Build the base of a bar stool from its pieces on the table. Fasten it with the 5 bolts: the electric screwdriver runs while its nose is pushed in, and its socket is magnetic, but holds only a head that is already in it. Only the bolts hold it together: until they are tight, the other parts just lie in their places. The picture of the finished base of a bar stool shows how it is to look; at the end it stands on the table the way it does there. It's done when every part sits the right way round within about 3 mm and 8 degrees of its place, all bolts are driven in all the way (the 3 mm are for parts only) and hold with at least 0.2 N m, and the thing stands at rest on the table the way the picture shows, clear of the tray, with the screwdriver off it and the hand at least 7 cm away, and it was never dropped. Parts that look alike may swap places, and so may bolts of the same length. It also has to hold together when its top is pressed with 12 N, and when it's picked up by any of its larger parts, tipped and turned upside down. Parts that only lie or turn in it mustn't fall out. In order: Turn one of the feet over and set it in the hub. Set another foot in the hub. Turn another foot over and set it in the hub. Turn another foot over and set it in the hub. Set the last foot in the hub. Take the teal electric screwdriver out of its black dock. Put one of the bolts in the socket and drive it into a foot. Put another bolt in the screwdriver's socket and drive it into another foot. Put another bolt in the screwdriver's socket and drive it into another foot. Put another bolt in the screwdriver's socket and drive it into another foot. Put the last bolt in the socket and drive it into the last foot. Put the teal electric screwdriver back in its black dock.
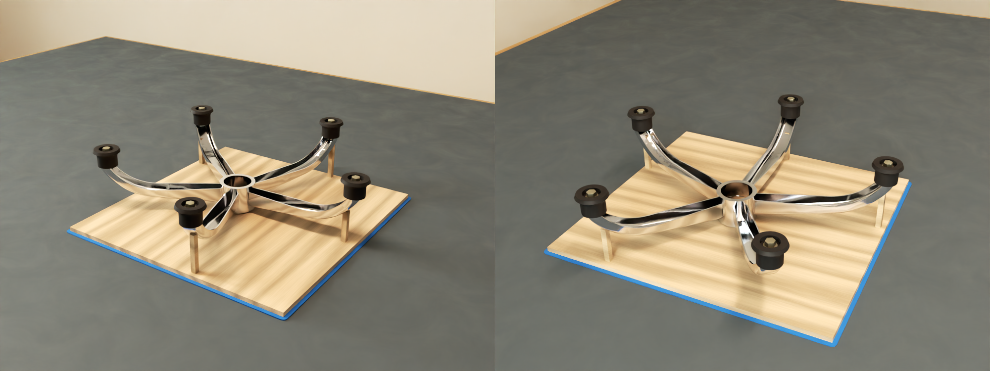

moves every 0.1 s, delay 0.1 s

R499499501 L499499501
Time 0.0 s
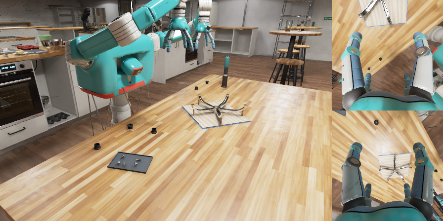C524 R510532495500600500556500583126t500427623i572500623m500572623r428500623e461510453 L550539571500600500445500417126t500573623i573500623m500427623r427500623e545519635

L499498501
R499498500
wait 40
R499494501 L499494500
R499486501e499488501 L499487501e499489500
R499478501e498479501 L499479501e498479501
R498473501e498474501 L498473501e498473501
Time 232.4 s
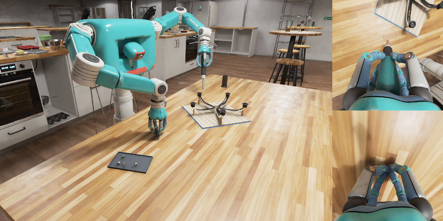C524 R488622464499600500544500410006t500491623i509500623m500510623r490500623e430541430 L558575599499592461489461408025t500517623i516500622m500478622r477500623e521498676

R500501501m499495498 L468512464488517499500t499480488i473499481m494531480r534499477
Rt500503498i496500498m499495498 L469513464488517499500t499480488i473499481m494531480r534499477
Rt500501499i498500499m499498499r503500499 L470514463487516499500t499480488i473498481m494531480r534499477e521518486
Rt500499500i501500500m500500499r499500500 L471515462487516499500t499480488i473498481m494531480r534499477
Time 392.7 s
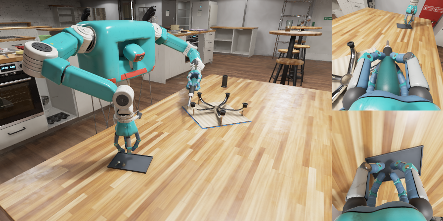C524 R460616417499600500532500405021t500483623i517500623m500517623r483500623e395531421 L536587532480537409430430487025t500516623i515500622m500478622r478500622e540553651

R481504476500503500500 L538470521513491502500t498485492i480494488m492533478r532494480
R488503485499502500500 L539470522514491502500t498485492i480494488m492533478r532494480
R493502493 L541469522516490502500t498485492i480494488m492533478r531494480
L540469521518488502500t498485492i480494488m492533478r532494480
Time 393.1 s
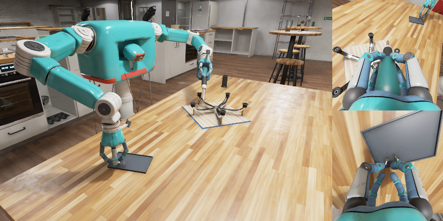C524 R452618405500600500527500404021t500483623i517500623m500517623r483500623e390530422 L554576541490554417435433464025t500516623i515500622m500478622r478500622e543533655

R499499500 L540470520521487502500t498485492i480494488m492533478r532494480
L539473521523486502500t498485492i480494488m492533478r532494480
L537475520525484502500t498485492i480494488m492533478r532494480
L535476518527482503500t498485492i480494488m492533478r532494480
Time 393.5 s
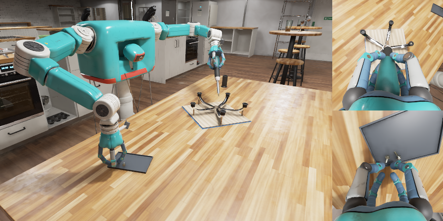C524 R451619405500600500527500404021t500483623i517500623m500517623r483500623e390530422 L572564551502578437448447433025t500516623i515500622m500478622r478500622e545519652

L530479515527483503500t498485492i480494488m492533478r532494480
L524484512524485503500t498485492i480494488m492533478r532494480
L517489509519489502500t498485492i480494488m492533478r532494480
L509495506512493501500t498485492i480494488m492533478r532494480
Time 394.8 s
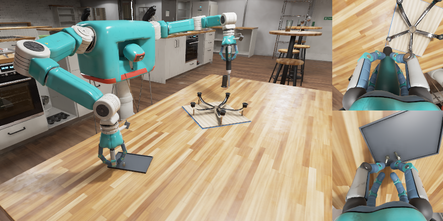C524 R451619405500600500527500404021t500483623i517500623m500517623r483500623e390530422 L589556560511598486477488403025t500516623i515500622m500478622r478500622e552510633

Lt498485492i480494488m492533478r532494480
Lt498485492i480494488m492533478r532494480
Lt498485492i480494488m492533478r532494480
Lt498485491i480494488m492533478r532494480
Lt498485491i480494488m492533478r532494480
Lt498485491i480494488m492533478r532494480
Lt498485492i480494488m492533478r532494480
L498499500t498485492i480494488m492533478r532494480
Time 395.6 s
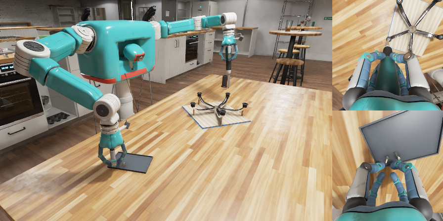C524 R451619405500600500527500404021t500483623i517500623m500517623r483500623e390530422 L589556560510598486477488403025t500516623i515500622m500478622r478500622e552510633

L497501500t498485492i480494488m492533478r532494480
L497502499t498485492i480494488m492533478r532494480
L498501499t498485491i480494488m492533478r532494480
L498502499t498484491i480494488m492533478r532494480
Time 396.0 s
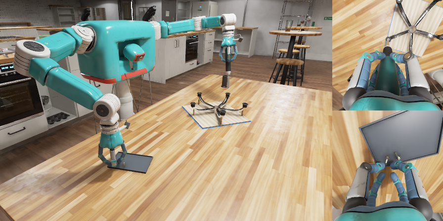C524 R451619405500600500527500404021t500483623i517500623m500517623r483500623e390530422 L588558560511598486477488403025t500516623i515500622m500478622r478500622e552511633

L498503499t498484491i480494488m492533478r532494480
L499502499t498485492i480494488m492533478r532494480
L499502499t498485492i480494488m492533478r532494480
L498502500t498485491i480494488m492533478r532494480
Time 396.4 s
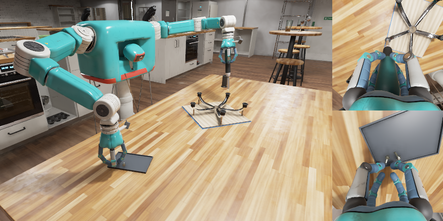C524 R451619405500600500527500404021t500483623i517500623m500517623r483500623e390530422 L588560559511598486477488403025t500516623i515500622m500478622r478500622e552512633

L498502500t498484491i480494488m492533478r532494480
L499502500t498484491i480494488m492533478r532494480
L500502499t498485492i480494488m492533478r532494480
L500502499t498485492i480494488m492533478r532494480
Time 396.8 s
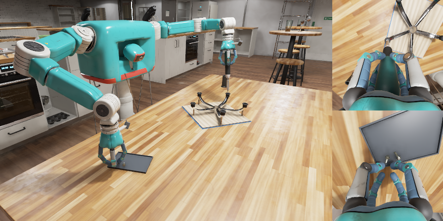C524 R451619405500600500527500404021t500483623i517500623m500517623r483500623e390530422 L588562559510598486477488403025t500516623i515500622m500478622r478500622e552513633

L500502499t498484491i480494488m492533478r532494480
L500502500t498484491i480494488m492532478r532494480
L500502500t498484491i480494488m492532478r532494480
L499497501t498485491i480494488m492533477r532495479
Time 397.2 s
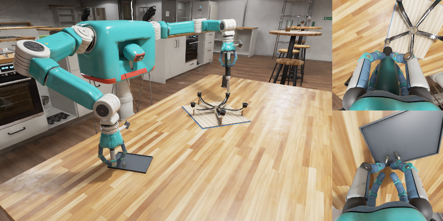C524 R451619405500600500527500404021t500483623i517500623m500517623r483500623e390530422 L588564558511598486477488403025t500516623i515500622m500478622r478500622e553514632

L499497501t498485491i480494488m492533477r532495479
Lt498484491i480494488m492532478r532494480
Lt498485491i480494488m492532478r532494480
Lt498485491i480494488m492532478r532494480
Lt498485492i480494488m492533478r532494480
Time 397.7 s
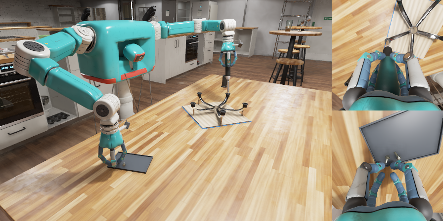C524 R451619405500600500527500404021t500483623i517500623m500517623r483500623e390530422 L588564559510598486477488403025t500516622i515500622m500478622r478500622e553514632

Lt498485492i480494488m492533478r532494480
Lt498485492i480494488m492532478r532494480
Lt498484491i480494488m492532478r532494480
Lt498484491i480494488m492533478r532495480
Lt498484491i480494488m492533477r532495479
Lt498484492i480494488m492532478r532495480
Lt498484491i480494488m492532478r532494480
L499498501t498484491i480494488m492532478r532494480
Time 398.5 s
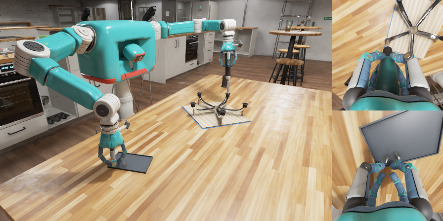C524 R451619405500600500527500404021t500483623i517500623m500517623r483500623e390530422 L588564558510598486477488403025t500516623i515500622m500478622r478500622e553514632

L499498502t498484491i480494488m492532478r532494480
Lt498484491i480494488m492533478r532495479
L499498502t498484491i480494488m492533478r532495480
L499498503t498484491i480494488m492533477r532495479
Lt498484491i480494488m492533477r532495479
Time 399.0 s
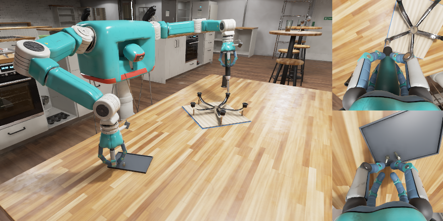C524 R451619405500600500527500404021t500483623i517500623m500517623r483500623e390530422 L588564559511598485477488403024t500516623i515500622m500478622r478500622e552514633

L499498502t498484491i480494488m492533477r532495479
L499497502t498484491i480494488m492532478r532494480
L499497502t498484491i480494488m492532478r532494480
L500497500501500501500t498484491i480494488m492533478r532495480
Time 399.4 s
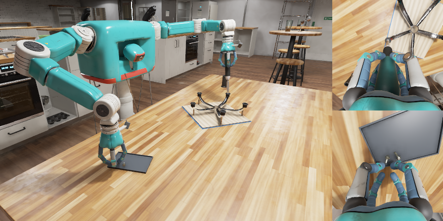C524 R451619405500600500527500404021t500483623i517500623m500517623r483500623e390530422 L588565560510598485477488403024t500516623i515500622m500478622r478500622e552514633

L503497497502500503500t498484491i480494488m492533477r532495479
L504497493504500503500t498484491i480494488m492533478r532495479
L504497492505500503500t498484491i480494488m492532478r532495479
L503497491505500503500t498484491i480494488m492532478r532495479
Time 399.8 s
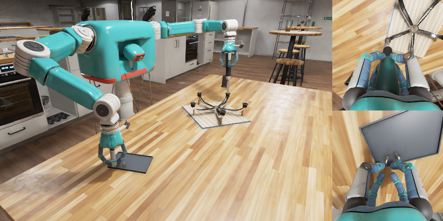C524 R451619405500600500527500404021t500483623i517500623m500517623r483500623e390530422 L589565558507599488477490403024t500516623i515500622m500478622r478500622e553515629

L503497491505500503500t498484491i480494488m492532478r532495480
L502498492504500502500t498484491i480494488m492532478r532495479
L501498493503500501500t498484491i480494488m492532478r532495479
L500498496t498484491i480494488m492532478r533495479
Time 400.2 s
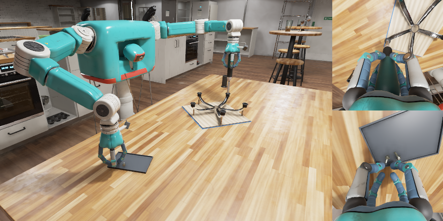C524 R451619405500600500527500404021t500483623i517500623m500517623r483500623e390530422 L591565555503600496478496403025t500516623i515500622m500478622r478500622e554515620

Lt498484491i480494488m492532478r532495479
Lt498484491i480494488m492532478r532494479
L499497500t498484491i480494488m492532478r532494479
Lt498484491i480494488m492532478r532494479
L499498500500500501500t498484491i480494488m492532478r532494479
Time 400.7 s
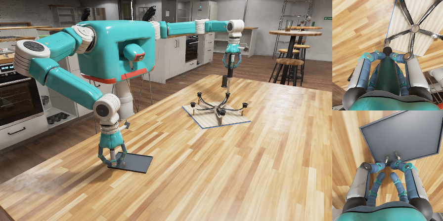C524 R451619405500600500527500404021t500483623i517500623m500517623r483500623e390530422 L591566553503600497478498403024t500516623i515500622m500478622r478500622e554515618

Lt498484491i480494488m492532478r532494479
L499497500499500500500t498484491i480494488m492532478r533495479
Lt498484491i480494488m492532478r533495479
Lt498484491i480494488m492532478r532494479e501511500
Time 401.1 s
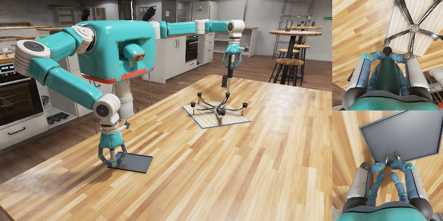C524 R451619405500600500527500404021t500483623i517500623m500517623r483500623e390530422 L591566553502600498478498403025t500516623i515500622m500478622r478500622e554515618

Lt498484491i480494488m492532478r532494479
L499499500t498484491i480494488m492532478r532494479
L499500500t498484491i480494488m492532478r532494479
L499503501t498484491i480494488m492532478r532494479
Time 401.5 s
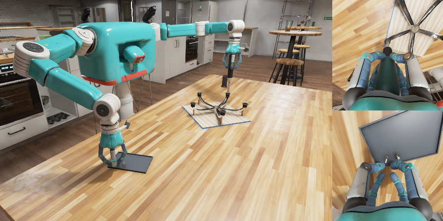C524 R451618405500600500527500404021t500483623i517500623m500517623r483500623e389531422 L592566553502600497478498403024t500516623i515500622m500478622r478500622e555518618

L499505500t498484491i480494488m492532478r533494479
L499506500t498485491i480494488m492532478r533494479
Lt498485491i480494488m492532478r533494479
L499504501t498485491i480494488m492532478r532494479
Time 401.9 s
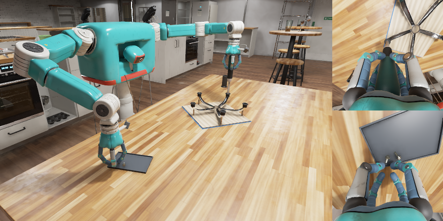C524 R451618405500600500527500404021t500483623i517500623m500517623r483500623e389531422 L591567553502600497478498403024t500515623i515500622m500478622r478500622e555519618

Lt498485491i480494488m492532478r532494479
Lt498485491i480494488m492532478r533494479
L500504501t498485491i480494488m492532478r533494479
L499505501t498485491i480494488m492532478r533494479
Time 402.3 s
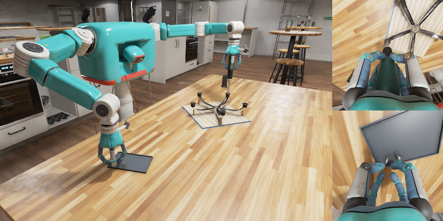C524 R451619405500600500527500404021t500483623i517500623m500517623r483500623e389531422 L591567553502600497478498403024t500515622i515500622m500478622r478500622e555519618

Lt498485491i480494488m492532478r532494479
Lt498485491i480494488m492532478r532494479
L500504500t498485491i480494488m492532478r532494479
L500505501t498485491i480494488m492532478r532494479
